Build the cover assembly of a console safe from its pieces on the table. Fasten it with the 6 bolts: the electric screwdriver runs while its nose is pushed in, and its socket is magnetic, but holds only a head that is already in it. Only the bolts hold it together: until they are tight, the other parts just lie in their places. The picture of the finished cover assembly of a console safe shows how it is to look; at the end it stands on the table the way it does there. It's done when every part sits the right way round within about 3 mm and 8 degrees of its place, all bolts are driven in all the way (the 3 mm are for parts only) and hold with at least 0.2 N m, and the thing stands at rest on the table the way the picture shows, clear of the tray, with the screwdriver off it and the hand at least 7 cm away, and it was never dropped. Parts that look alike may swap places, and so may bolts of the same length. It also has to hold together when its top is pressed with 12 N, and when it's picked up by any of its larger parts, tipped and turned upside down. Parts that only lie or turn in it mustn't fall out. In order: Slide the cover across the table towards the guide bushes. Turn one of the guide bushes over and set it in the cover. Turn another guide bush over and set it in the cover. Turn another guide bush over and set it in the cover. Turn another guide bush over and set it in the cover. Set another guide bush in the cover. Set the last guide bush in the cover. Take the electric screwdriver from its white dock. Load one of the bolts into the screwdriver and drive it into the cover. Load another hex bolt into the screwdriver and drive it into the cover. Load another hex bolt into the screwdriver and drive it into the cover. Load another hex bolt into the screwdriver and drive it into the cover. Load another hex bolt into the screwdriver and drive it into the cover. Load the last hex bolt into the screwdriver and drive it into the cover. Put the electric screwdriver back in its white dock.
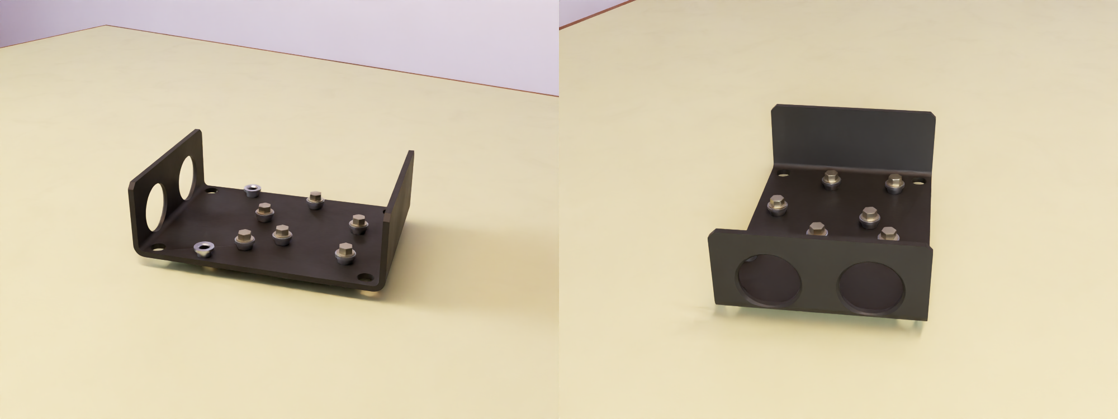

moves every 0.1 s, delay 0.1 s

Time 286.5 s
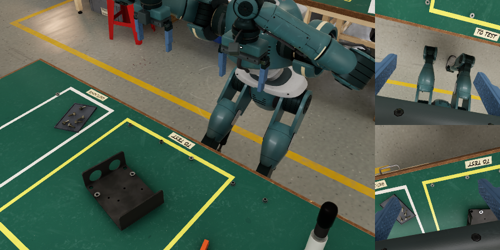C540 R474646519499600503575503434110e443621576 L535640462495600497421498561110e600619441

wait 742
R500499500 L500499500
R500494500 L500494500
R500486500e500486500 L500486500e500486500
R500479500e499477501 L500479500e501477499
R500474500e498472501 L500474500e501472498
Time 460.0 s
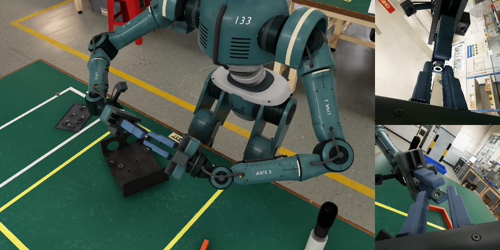C540 R477662431574500433450433444027e424660544 L471663429412470537454573449015e594673422

R501500498
R500500499
hold
R500500501500500500473
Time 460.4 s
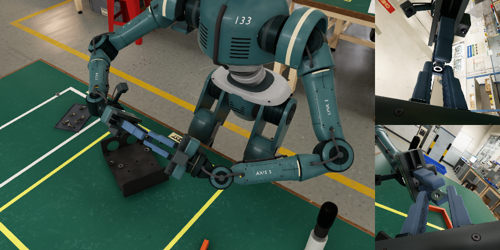C540 R477662430574500433450433444027e425660543 L471663429412470537454573449015e594673422

R500500500
hold
hold
hold
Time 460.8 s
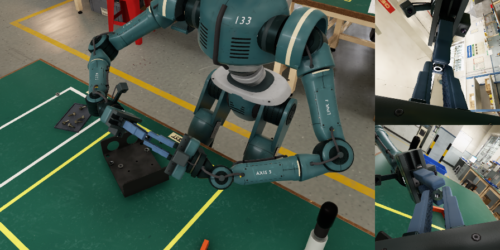C540 R477662430574500433450434444015e425660543 L471663429412470537454573449015e594673422

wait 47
L500500501500500501515
L500500501500500501512
hold
hold
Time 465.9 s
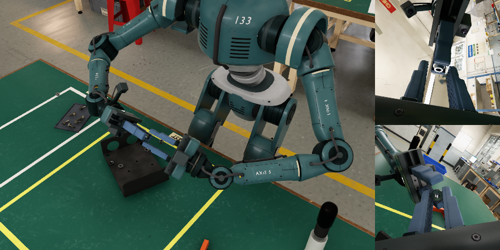C540 R477662430574500433450434444015e425660543 L471663429412469537453572449027e594673422

hold
R499500502 L502500498
R497500504 L505500496e504494495
R494500507500500501500 L509500493499500499500
R491501509501499502500 L511500490
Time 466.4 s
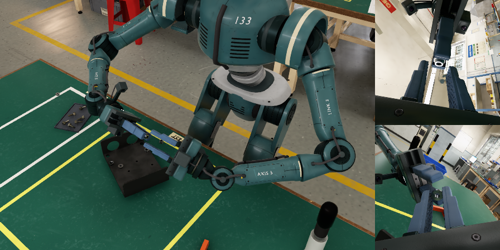C540 R475662432574501433451433444015e424659545 L473663427412470537454572449027e596671421

R491504510505499505500 L513502490497500496500
R491508511508500508500 L515505491494499492500
R493511512512500513500e485467507 L516507493489499487500
R494514511516500517500 L516508496486500483500
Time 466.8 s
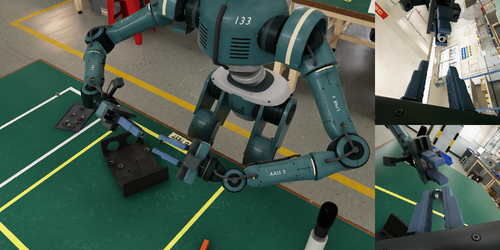C540 R472666436573518435459435436015e420651549 L479665424409484539462572441027e604663417

R494515510518500519500 L516509497484500480500
R495516510519500520500 L518510498482500479500
R495516511520500521500 L519510498482501478500
R495515511520500521500 L519510497482502478500e508450490
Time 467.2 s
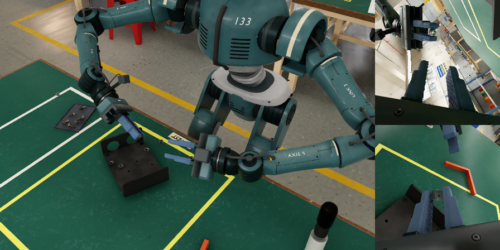C540 R469675441562555445477445419015e415632546 L487669423410523538483563424027e611642410

R495514511520500521500 L519510496482503478500e504457494
R495514512520500521500 L519511497483503477500
R494514512520500521500 L519511498483504477500
R493513512520500520500 L520510498483505477500e493466496
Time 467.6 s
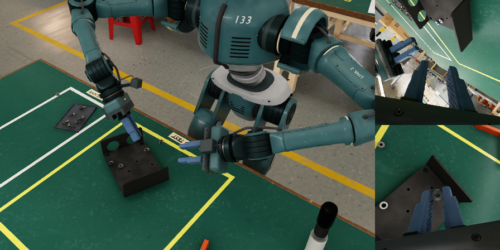C540 R466682447540585466492467406015e416618536 L495673422426559531497544410027e611623407

R494512512520500520500 L522509497484506476500
R495513513519500520500 L523509496484506476500
R494516512517500518500 L523509496484507476500
R494516509514500515500 L523506497485508476500e480476498
